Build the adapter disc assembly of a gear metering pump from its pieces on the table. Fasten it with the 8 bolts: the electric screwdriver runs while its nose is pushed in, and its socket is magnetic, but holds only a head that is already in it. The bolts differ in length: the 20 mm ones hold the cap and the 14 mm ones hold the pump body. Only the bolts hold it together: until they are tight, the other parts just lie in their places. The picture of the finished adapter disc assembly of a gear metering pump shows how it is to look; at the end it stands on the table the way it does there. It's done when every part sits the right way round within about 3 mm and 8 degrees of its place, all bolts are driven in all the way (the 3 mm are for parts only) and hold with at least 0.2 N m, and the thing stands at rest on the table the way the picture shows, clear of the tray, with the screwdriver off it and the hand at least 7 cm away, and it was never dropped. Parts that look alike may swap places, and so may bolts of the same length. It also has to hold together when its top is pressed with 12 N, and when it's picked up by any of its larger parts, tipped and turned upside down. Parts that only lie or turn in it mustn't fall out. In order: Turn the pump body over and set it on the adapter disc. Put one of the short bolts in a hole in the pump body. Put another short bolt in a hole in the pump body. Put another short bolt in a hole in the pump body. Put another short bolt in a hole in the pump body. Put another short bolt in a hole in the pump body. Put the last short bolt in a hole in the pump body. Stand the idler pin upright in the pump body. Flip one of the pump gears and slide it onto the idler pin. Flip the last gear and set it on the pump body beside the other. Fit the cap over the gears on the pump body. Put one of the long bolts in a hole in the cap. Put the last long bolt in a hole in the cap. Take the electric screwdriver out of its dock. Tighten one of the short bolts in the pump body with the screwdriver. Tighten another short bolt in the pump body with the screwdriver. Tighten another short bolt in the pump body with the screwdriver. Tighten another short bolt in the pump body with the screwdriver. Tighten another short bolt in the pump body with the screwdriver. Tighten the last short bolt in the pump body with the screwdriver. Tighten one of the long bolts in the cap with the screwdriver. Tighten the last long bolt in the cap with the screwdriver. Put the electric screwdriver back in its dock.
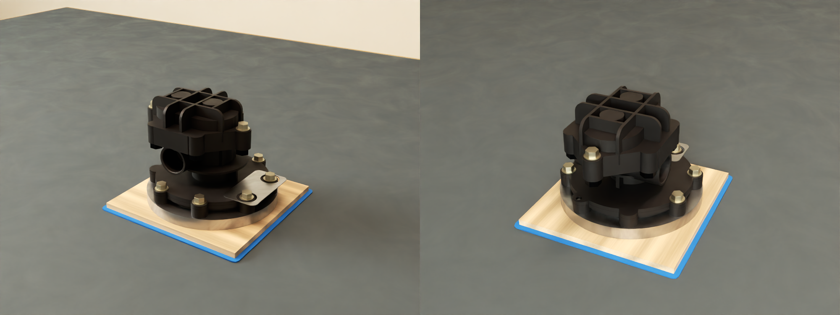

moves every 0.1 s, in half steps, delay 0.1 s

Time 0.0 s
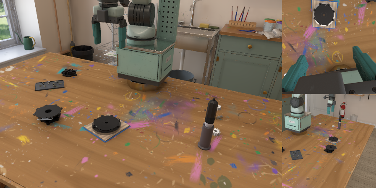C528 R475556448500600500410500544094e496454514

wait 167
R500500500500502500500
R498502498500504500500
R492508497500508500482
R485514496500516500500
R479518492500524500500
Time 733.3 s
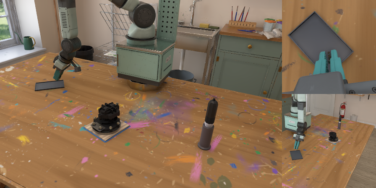C528 R393624525454587517523493597011e429494520

R566482440504484467500
R566482440504484467500
R560480441503484470500
R557476431503482474500e608504369
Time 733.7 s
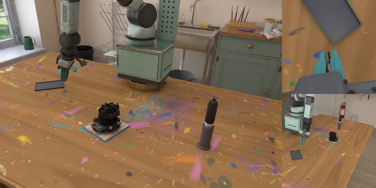C528 R407620512474595516508486599011e443486501

R552474424505480475500
R546472421508478477500
R541474415508478481500
R541474411508476481500
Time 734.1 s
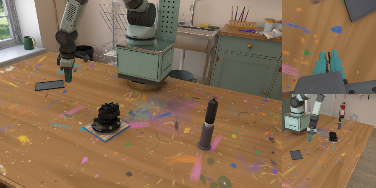C528 R417615497487598516492483598011e467488476

R540472409506476481500
R541472411504478481500
R541474411504478483500
R544474409504476481500
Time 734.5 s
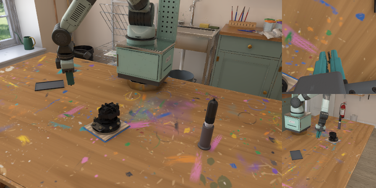C528 R427608475499598520470481593011e482490468

R549474412504476481500
R549478418504478479500
R552484420506480477500
R548494428508482477500
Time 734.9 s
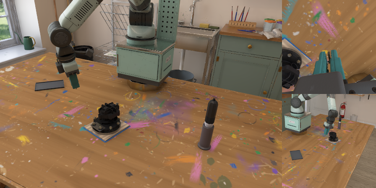C528 R438602456509597524451483586011e489491466

R549500432511482475500
R547506432513484470500
R543510437515486470500
R545512437515486470500
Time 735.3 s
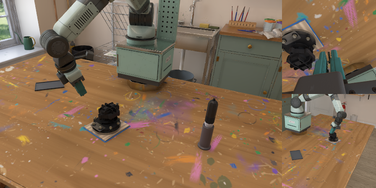C528 R449603441524590535438486577011e488499461

R547514434513486468500
R546516445511488471500e476584479
R544520457509490475500
R541524469508494479500
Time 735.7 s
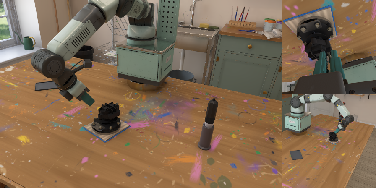C528 R459605428538579547428494569011e482516455

R530524483506496485500
R521526494503498490500
R512522501
R506516503
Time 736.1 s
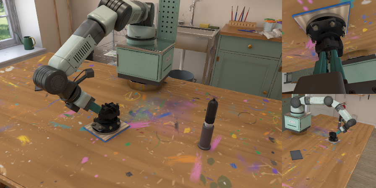C528 R465611425545573551425499567011e480528454

R504510502
hold
hold
hold
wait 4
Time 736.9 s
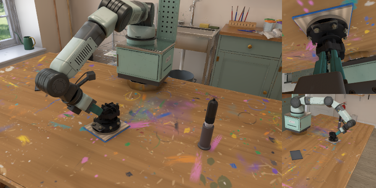C528 R466613425545573551426499567011e480529453

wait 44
R498500500
R498502500
R498504500
R496506500
hold
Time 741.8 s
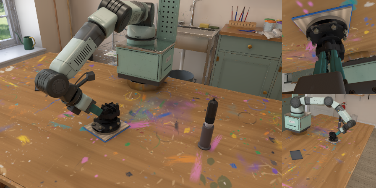C528 R465613425545573551426499567011e480529453

R500504500
R500504500
R500502498
hold
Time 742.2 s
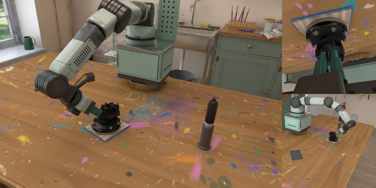C528 R465614425545573551426499567011e479530453

R502500500
hold
R502500502
hold
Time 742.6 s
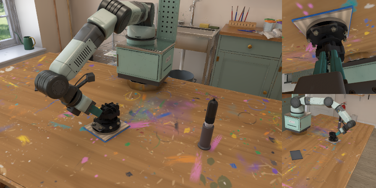C528 R465614425545573551426499567011e479530453

R500500502
R498500502
R496500500
R498500498
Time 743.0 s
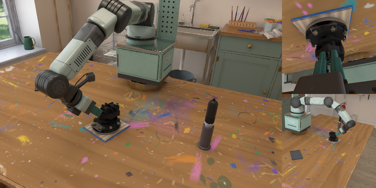C528 R465614426545573551426499567011e480530453

R500502496
hold
R500502500
hold
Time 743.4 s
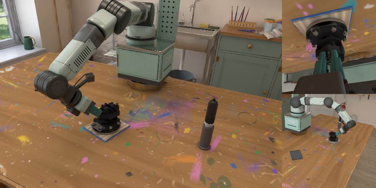C528 R465614425545573551425499567011e479531453

R500504500
R500504500
R500506500
R500506500
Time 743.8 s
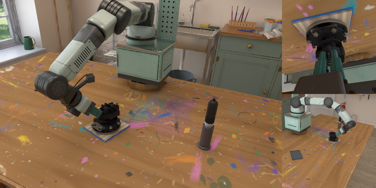C528 R465615425545573551425499567011e479531453

R500506500
R500506500
R500506500
R500504500
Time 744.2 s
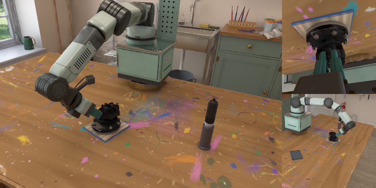C528 R465616425545573551426499567011e479532453

R500502500
hold
hold
hold
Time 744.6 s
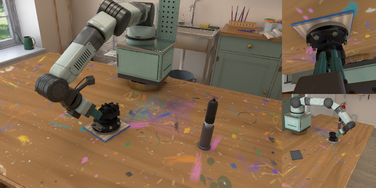C528 R465617425545573551426499567011e479532453

R500500500500500500515
R500500500500500500505
hold
hold
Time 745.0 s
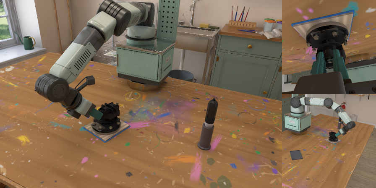C528 R465617425545573551426499567025e479532453

hold
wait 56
R500498500
R498496498
R498490496
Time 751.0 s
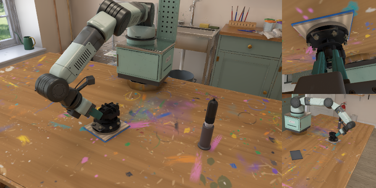C528 R465616425545573551426499567016e479532453

R497482492500498500500
R501472488496496500540
R512466485492494499540
R530462481488490499540
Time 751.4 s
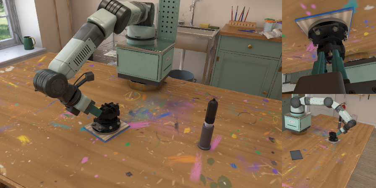C528 R465613424544574551425499566016e479530453

R548462483484486500531
R565462485480482500500
R577464488478478498500e571424508
R583466489476476499500
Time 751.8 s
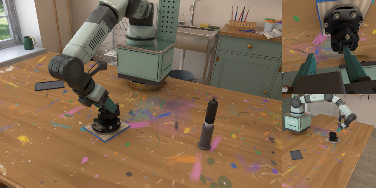C528 R477603420539581545417509555058e488517454

R589466486476476501500
R589466486476476503500
R589468488476474503500
R587474490478474502500
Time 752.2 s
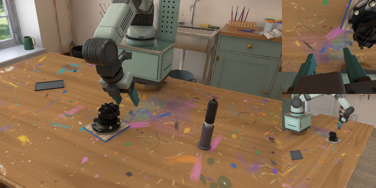C528 R496596417530588535408517536058e503501458

R587476490478474502500
R587478488478474502500e560460532
R587478484478472504500
R586478478481472506500
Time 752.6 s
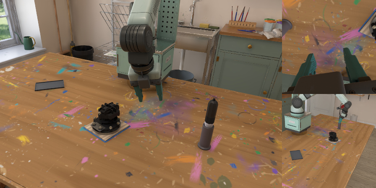C528 R516591415522594525403519514058e516491465

R588476478481472506500
R592474480481472506500
R589472482483474508500
R595470484483472508500
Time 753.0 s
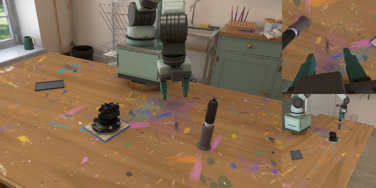C528 R536586411513598515402515490058e527486471

R589474486483474508500
R587478488485474508500
R575484490487476509500e550508519
R564492493491480507500
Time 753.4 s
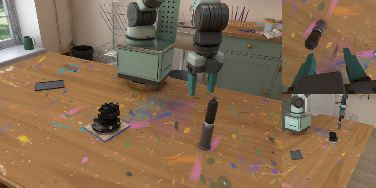C528 R555580408505600505405506469058e538485476

R546496495492486505500
R528498497494492505500
R514502496498496502500
hold
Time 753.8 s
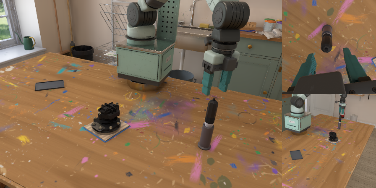C528 R564579407500600500408500460058e545487479

R500502500
hold
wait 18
R500502498498502500500
R500504500498508500500
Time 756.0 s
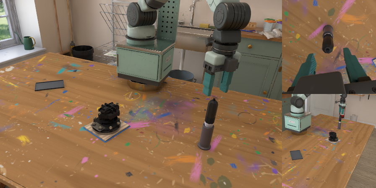C528 R564580407500600501408500460058e545487478

R500506502500514500500
R500510502500520500500
R500514502500526500500
R502516502500530500500
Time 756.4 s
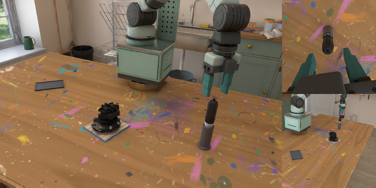C528 R564581407500600500405500469058e546488479

R502522502500528500500
R502528502500522500500
R500536502500516500500
R500546500500510500500
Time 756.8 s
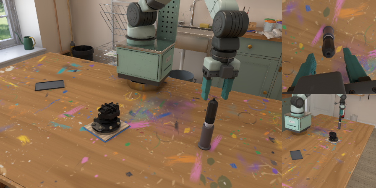C528 R565586407500600500401500489058e549490478

R500550500
R500552500
R500550502
R500546500
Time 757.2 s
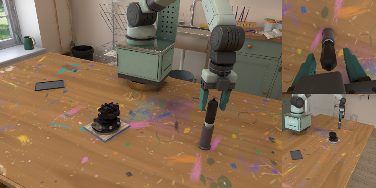C528 R565597407500600500400500494058e550495475

R500536500
R502526500
R502514500e508510499
hold
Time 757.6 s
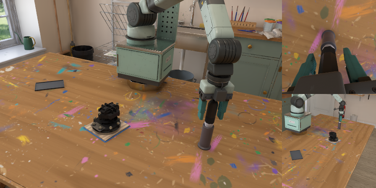C528 R565605407500600500400500493058e551500473

R500502500
R500500498500500500460
R500500500500500500460
R500500500500500500460
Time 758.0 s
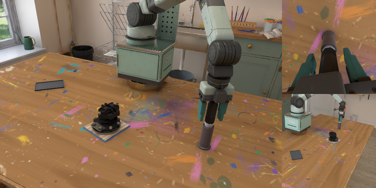C528 R565606407500600500400500494058e552501473

R500500500500500500460
R500500500500500500466
hold
hold
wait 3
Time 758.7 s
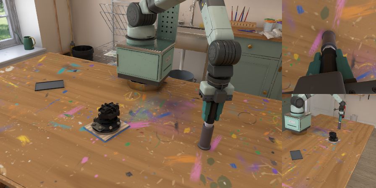C528 R565606407500600500400500494030e552501473

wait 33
R500496500
R500486500
R500472500
R500454498
R498436498
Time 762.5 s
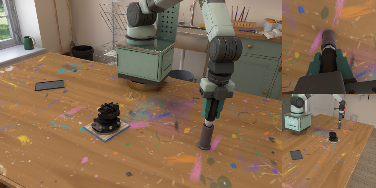C528 R565602407500600500400500494030e551499474

R496424500
R494418503
R487420506
R471432507
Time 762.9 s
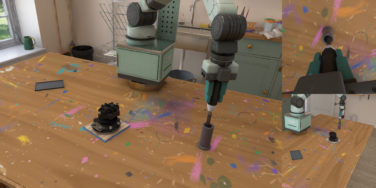C528 R564586408500600500400500493030e549491478

R451448511500498500500
R435466515e472462517
R422478519500496500500
R414486522
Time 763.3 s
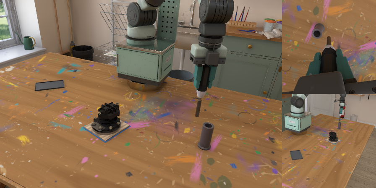C528 R552576410500600499400500492030e543481482

R410494524500498500500
R412502524
R416508523502498502500
R422512523500496502500
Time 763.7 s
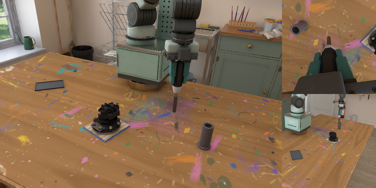C528 R532576415501600499400500490030e534474485

R424516524
R421518529500498500500e470490499
R419516531
R415512535500496500500
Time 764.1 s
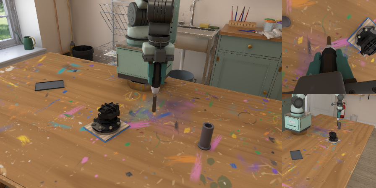C528 R515579421500600499401500488030e526471485

R418512537
R427514532500498500500
R439522529
R454532525500498500500
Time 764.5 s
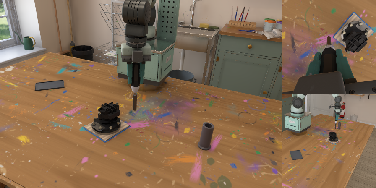C528 R498583428500600499401500486030e517469486

R471536515
R487534507
R496528500
R500518500
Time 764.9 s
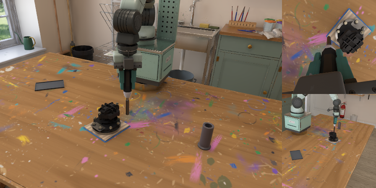C528 R493591431500600499401500485030e513471482

R500510500
hold
hold
hold
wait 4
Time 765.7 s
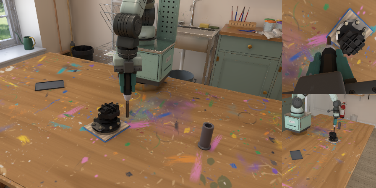C528 R493593431500600499401500485030e512472481

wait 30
R494502497500502500500
R483504494500504500500
R471510489500506500500
R460516486500508502500
R465512490500508502500
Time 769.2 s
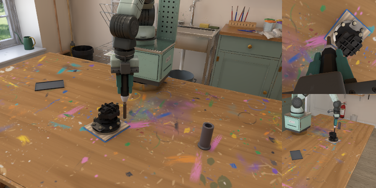C528 R489594430500600499401500488030e511474479

R477506492500506500500
R489502495
hold
hold
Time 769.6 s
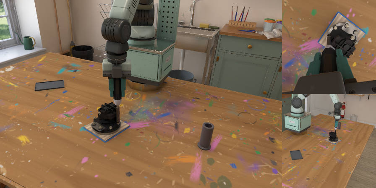C528 R484597428500600499400500493030e508476476

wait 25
R498500500
R498502502
R500506502
R500508502
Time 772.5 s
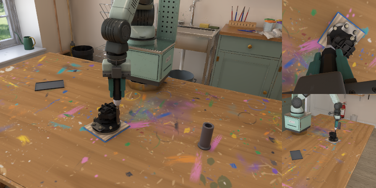C528 R483597428500600499400500493030e508476476

R500510502
R500510500
R500510500
hold
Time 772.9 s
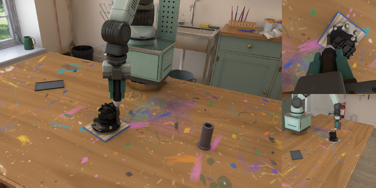C528 R483598428500600499400500493030e508477475

hold
R502508498
R500508498
hold
